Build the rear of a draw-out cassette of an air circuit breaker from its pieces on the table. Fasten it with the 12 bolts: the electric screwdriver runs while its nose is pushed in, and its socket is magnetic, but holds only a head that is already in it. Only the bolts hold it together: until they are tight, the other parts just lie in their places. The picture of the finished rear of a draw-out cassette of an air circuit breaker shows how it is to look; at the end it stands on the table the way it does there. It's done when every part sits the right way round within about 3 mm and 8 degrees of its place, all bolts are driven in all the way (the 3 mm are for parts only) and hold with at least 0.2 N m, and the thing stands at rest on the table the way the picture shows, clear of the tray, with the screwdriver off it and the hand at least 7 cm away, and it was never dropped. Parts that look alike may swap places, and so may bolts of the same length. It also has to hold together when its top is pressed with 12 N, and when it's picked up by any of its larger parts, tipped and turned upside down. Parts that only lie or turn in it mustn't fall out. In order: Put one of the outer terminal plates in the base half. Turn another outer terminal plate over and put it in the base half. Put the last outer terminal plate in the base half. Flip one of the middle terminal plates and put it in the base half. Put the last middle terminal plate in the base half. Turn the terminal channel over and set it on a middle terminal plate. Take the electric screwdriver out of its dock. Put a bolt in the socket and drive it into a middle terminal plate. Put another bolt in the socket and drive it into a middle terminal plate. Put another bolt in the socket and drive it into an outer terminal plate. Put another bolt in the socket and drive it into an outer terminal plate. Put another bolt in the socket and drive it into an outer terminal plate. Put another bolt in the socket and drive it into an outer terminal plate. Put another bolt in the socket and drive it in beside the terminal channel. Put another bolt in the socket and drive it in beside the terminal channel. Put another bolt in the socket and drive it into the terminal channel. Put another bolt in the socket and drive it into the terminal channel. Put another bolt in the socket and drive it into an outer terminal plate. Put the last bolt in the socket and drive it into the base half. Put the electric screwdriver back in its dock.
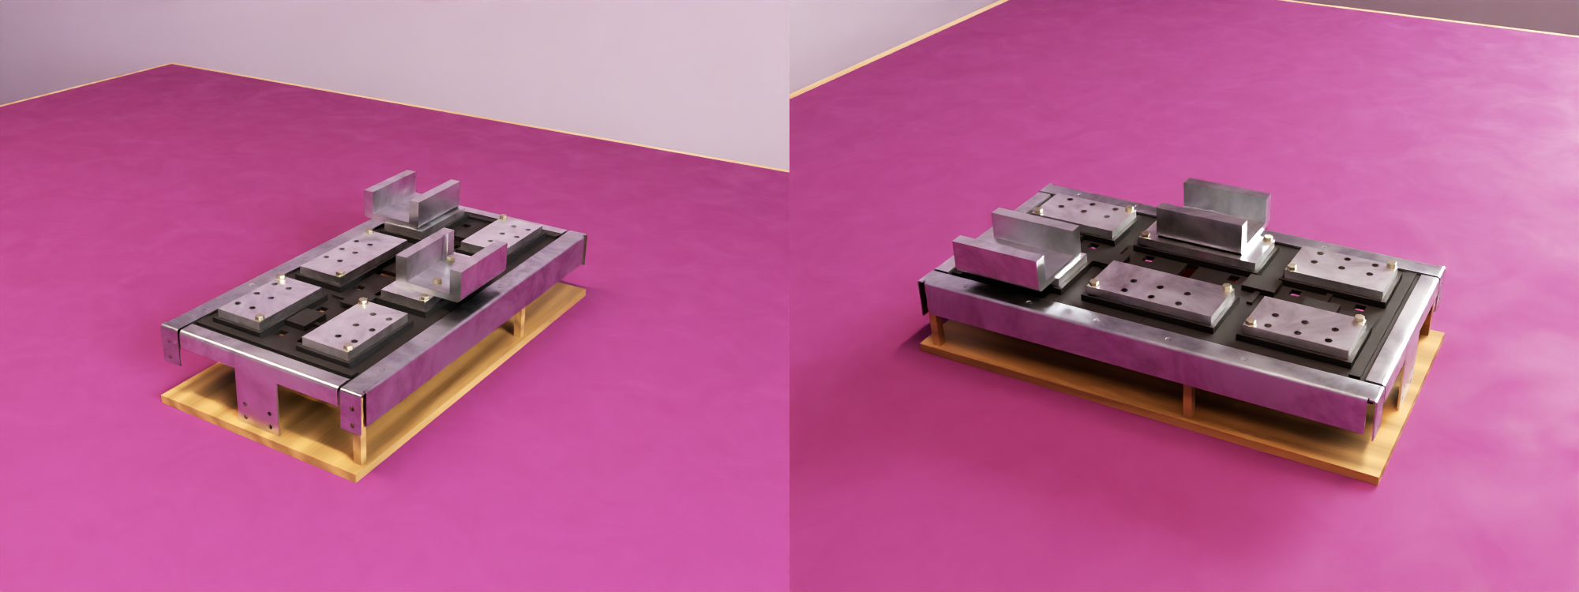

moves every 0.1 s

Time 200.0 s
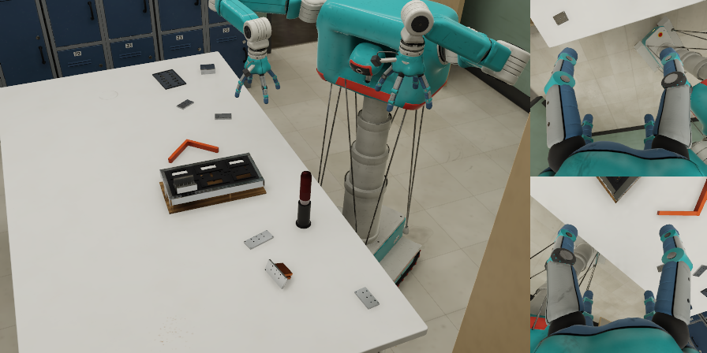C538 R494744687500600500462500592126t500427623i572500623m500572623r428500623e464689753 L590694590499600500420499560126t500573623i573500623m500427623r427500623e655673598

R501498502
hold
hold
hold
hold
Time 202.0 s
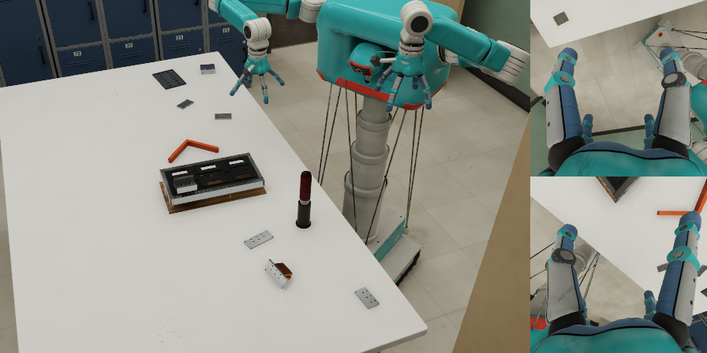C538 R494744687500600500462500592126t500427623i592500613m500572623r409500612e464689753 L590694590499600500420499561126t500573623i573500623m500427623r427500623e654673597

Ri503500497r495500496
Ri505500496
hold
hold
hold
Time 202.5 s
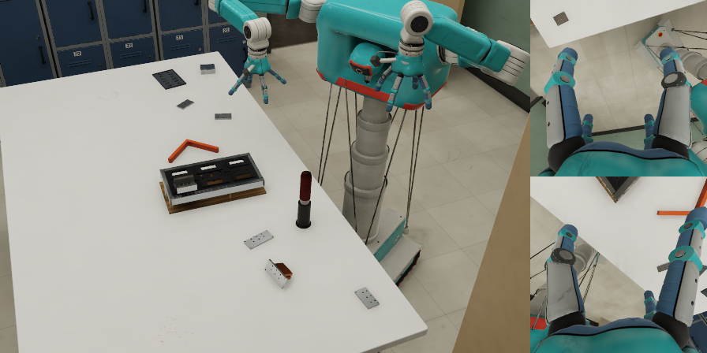C538 R494744687500600500462500592126t500427623i595500610m500572623r404500608e463689753 L590694590499600500420499561126t500573623i573500623m500427623r427500623e654673597

hold
hold
R500499502t500501500
R497501505500501500500
R494505509m500498501
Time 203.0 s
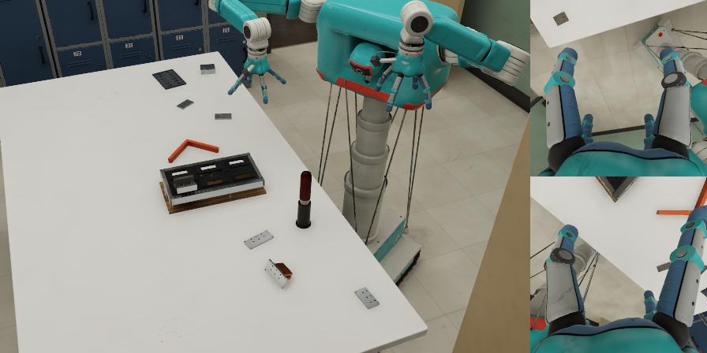C538 R493745687500600500463500593126t500428623i596500609m500572623r404500608e463689754 L590694590499600500420499561126t500573623i573500623m500427623r427500623e654673597

R491511516500502500500t500507502i499500500m500490503r502500502
R487516522500504500500t500515504i497500502m500478505r505500504
R483519528500505500500t500527504i496500503m500460503r505500504
R480522532500505500500t500525502i495500504m500461500r505500504
R480523534500505500500t500528497i496500503m500459491r505500504
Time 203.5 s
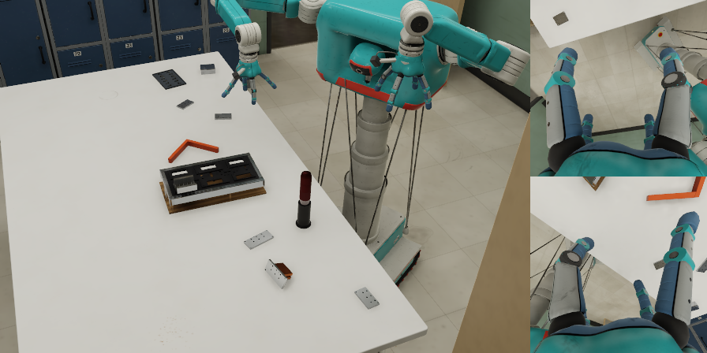C538 R485755700500600500469500595072t500453628i588500615m500538628r408500612e464690768 L590694590499600500420499561126t500573623i573500623m500427623r427500623e654673597

R481523534500505500500t500517496i496500503m500477492r505500504
R481524534500505500500t500480496i510500492m500532497r494500495
R481524534500505500500t500488495i511500491m500522496
R481524534500505501500t500491498i509500492m500523500r493500494
R481524533500505501500t500495499i503500497m500514499
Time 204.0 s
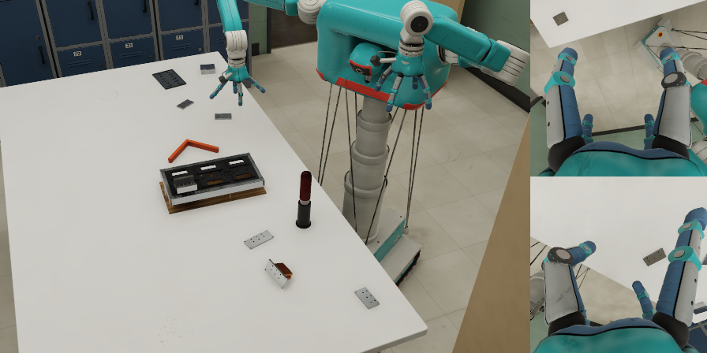C538 R475769718500600500478500598074t500454622i594500610m500541621r405500610e469689786 L590694590499600500420499561126t500573623i573500623m500427623r427500623e654673597

R481523533500506500500t500489501i503500498m500517502
R480522534500506500500t500498501i502500498m500505501
R479522534500505500500t500497500i503500497m500505500
R480522533500505500500t500501500m500500499
R482519528500504500500m500501500
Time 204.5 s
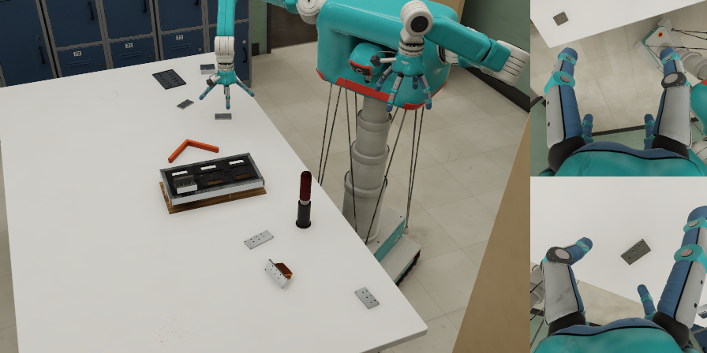C538 R464782737500600500489500599093t500447623i596500609m500554623r404500609e474687795 L590694590499600500420499561126t500573623i573500623m500427623r427500623e654673597

R486516522500503501500m500499500
R491510515500503501500
R495505509
R497501504
hold
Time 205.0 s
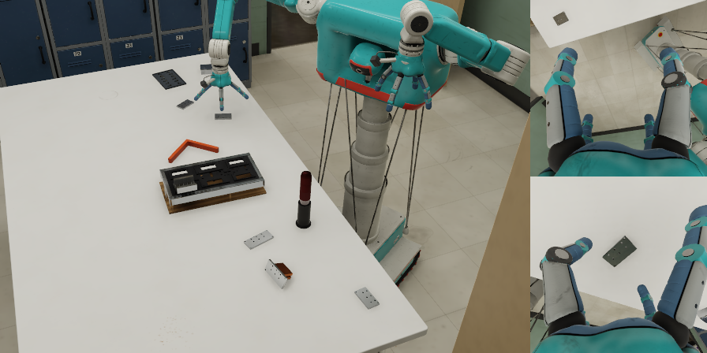C538 R459788744499600500493500600093t500447623i596500608m500553623r404500609e475687797 L590694590499600500420499561126t500573623i573500623m500427623r427500623e654673597

hold
hold
hold
hold
hold
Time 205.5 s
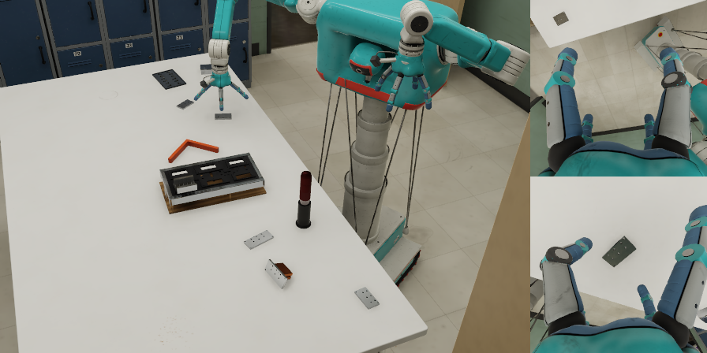C538 R459788744499600500493500600093t500447623i596500608m500553623r404500609e475687797 L590694590499600500420499561126t500573623i573500623m500427623r427500623e654673597

hold
hold
hold
hold
hold
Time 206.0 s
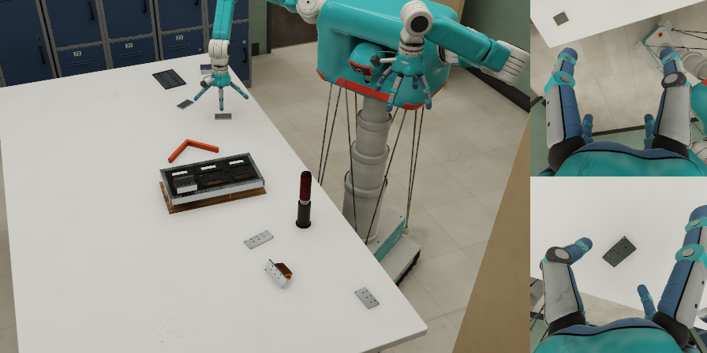C538 R459788744499600500493500600093t500447623i596500608m500553623r404500609e475687797 L590694590499600500420499561126t500573623i573500623m500427623r427500623e654673597

hold
hold
hold
hold
hold
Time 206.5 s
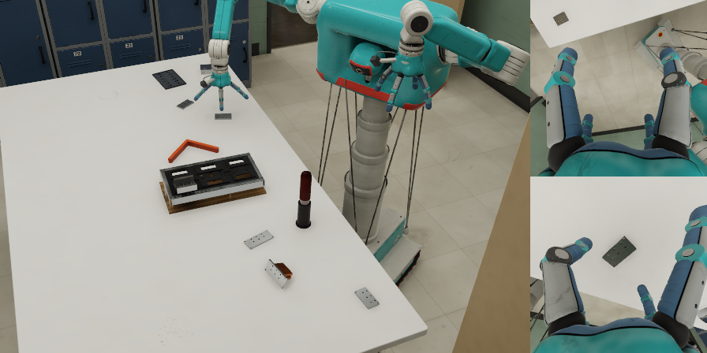C538 R459788744499600500493500600093t500447623i596500608m500553623r404500609e475687797 L590694590499600500420499561126t500573623i573500623m500427623r427500623e654673597

hold
hold
hold
hold
hold
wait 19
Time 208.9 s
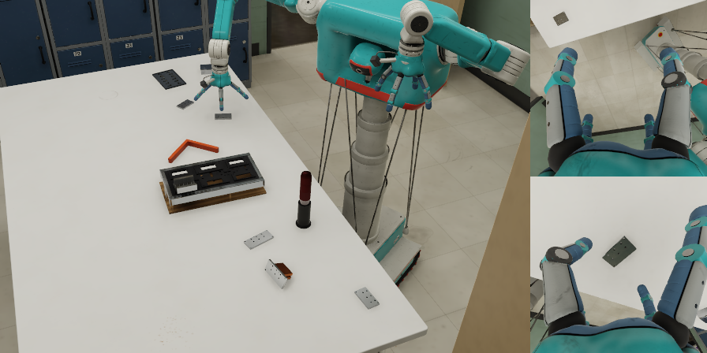C538 R459788744499600500493500600093t500447623i596500608m500553623r404500609e475687797 L590694590499600500420499561126t500573623i573500623m500427623r427500623e654673597

hold
hold
hold
hold
hold
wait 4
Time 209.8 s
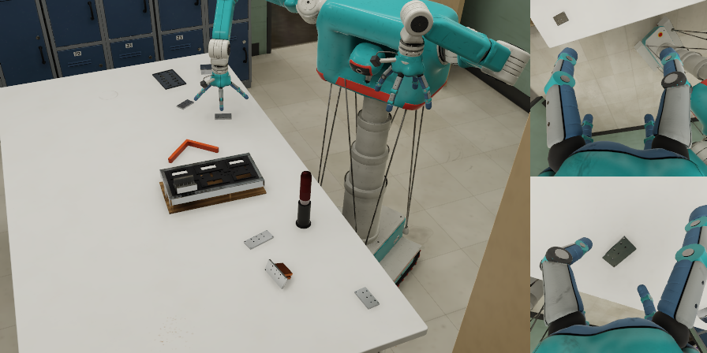C538 R459788744499600500493500600093t500447623i596500608m500553623r404500609e475687797 L590694590499600500420499561126t500573623i573500623m500427623r427500623e654673597

hold
hold
hold
hold
hold
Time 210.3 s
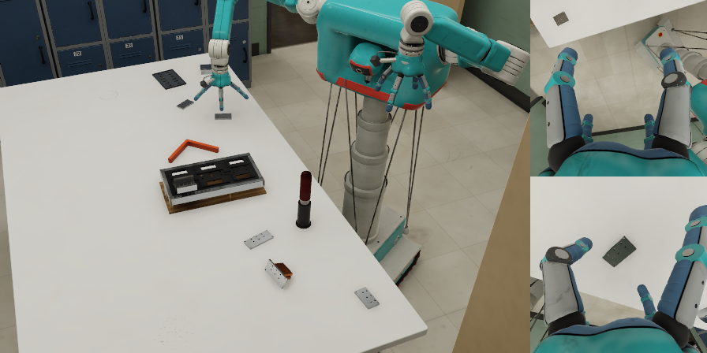C538 R459788744499600500493500600093t500447623i596500608m500553623r404500609e475687797 L590694590499600500420499561126t500573623i573500623m500427623r427500623e654673597

hold
hold
hold
hold
hold
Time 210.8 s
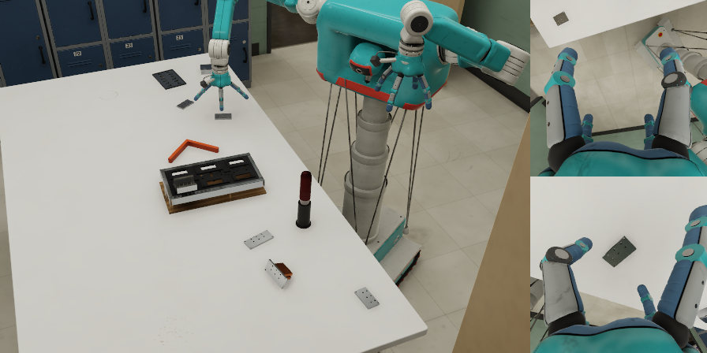C538 R459788744499600500493500600093t500447623i596500608m500553623r404500609e475687797 L590694590499600500420499561126t500573623i573500623m500427623r427500623e654673597

hold
hold
hold
R501500501t500503500m500496500
R501502501t500511499i497500503m500483499r503500502
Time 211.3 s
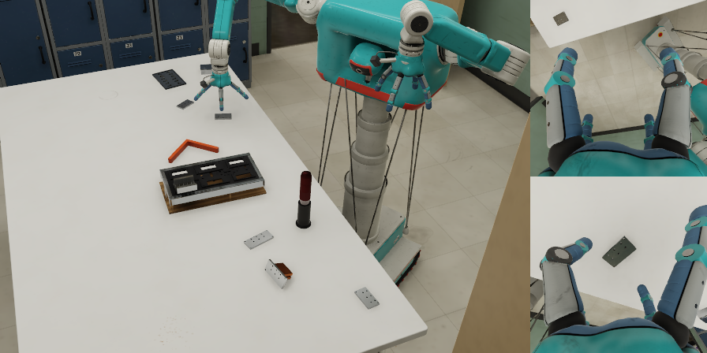C538 R459788744499600500493500600091t500447623i596500608m500552623r404500609e474687797 L590694590499600500420499561126t500573623i573500623m500427623r427500623e654673597

R501504501t500521498i495500504m500471496r505500504
R502506501t500531493i495500504m500457487r505500504
R503509502t500528492i495500504m500465486r505500504
R502513503500501500500t500523489i495500504m500473483r505500504
R502514503t500487501i505500496m500517497r495500496
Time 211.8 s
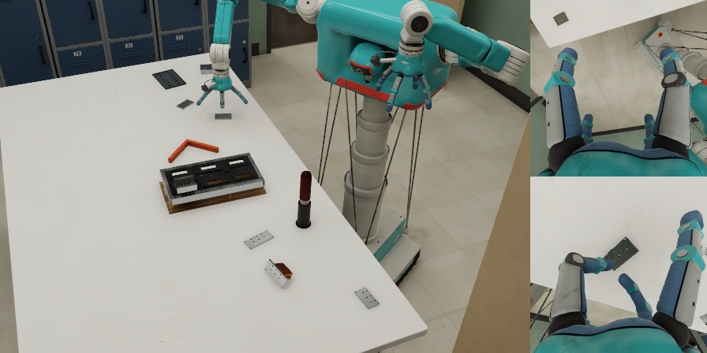C538 R460793745500600500493500600008t500484615i590500614m500506610r411500614e473690796 L590694590499600500420499561126t500573623i573500623m500427623r427500623e654673597

R502514503t500485498
R501514502t500486498e496507494
R500513501
R500512500
R501512501r499500499
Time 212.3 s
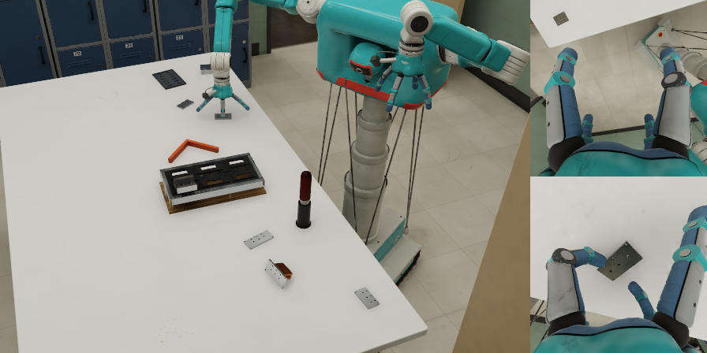C538 R460802745500600500493500600046t500470612i596500609m500529611r405500609e472695793 L590694590499600500420499561126t500573623i573500623m500427623r427500623e655673597

R500510501t500500499
R500508501
R501506501
R500505501
R500503501
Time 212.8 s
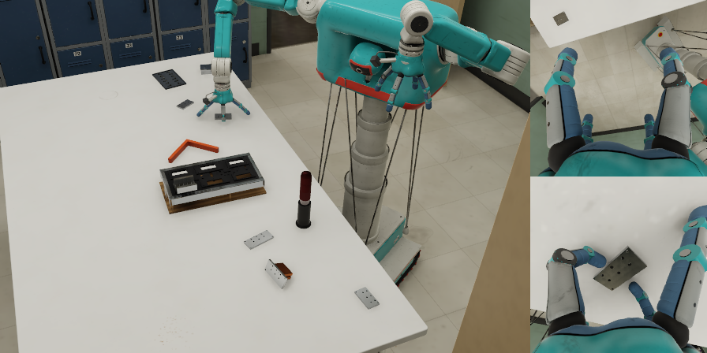C538 R460807746500600500493500600046t500470611i596500609m500530611r404500608e471698792 L590694590499600500420499561126t500573623i573500623m500427623r427500623e655673597

R500501500
R500500500
hold
hold
Rt500499501m500499500
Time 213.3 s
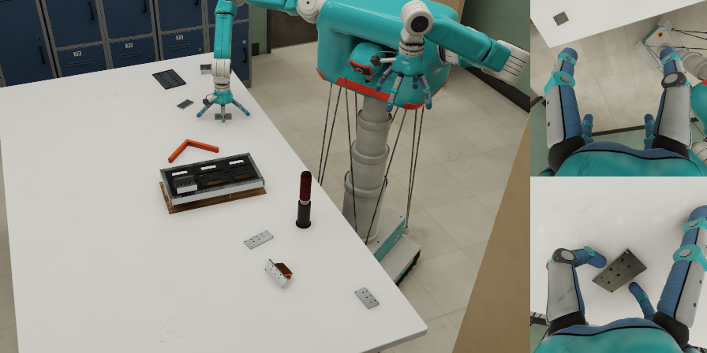C538 R460808746500600500493500600046t500470611i596500609m500530611r404500608e471699792 L590694590499600500420499561126t500573623i573500623m500427623r427500623e655673597

Rt500501500i499500501m500495499r502500502
Rt500504499i495500504m500492497r504500504
Rt500504498m500492497r505500504
Rt500499500i502500499m500503501r499500499
R501499500t500497501r498500498
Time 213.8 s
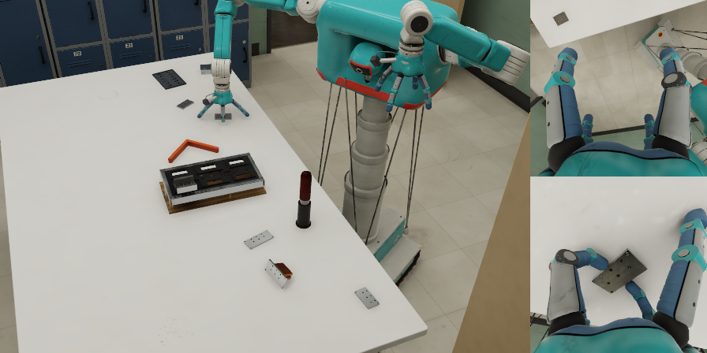C538 R460808746500600500493500600037t500473610i593500611m500523609r406500611e471699792 L590694590499600500420499561126t500573623i573500623m500427623r427500623e655673597

R501500500i504500497r497500497
R500501501
R500502501t500498501m500503501r499500499
Rm500504502
Rt500497502i499500501
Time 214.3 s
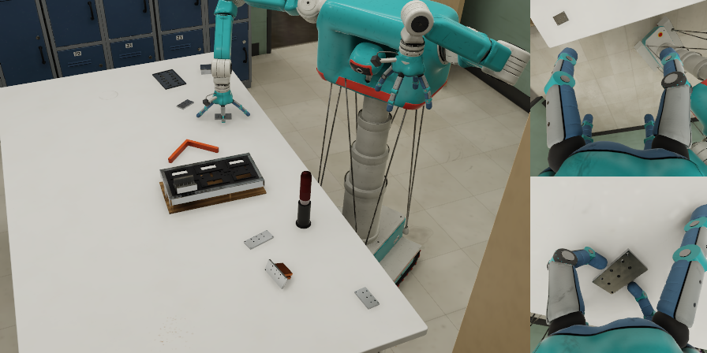C538 R460808745499600500493500600042t500472610i597500608m500527610r404500608e471699792 L590694590499600500420499561126t500573623i573500623m500427623r427500623e655673597

Rm500505502
Rm500505503
Rm500506503
Rt500496503
Rm500506504
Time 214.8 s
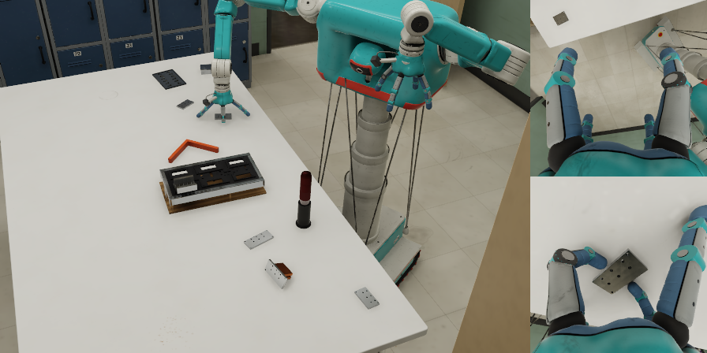C538 R460808745499600500493500600043t500472610i596500609m500528610r404500608e471699792 L590694590499600500420499561126t500573623i573500623m500427623r427500623e655673597

Rt500501503m500502503
R500502501500500499500t500505502m500491502
R500502501t500505501
R501502501t500505500m500495500
R501501501t500504500
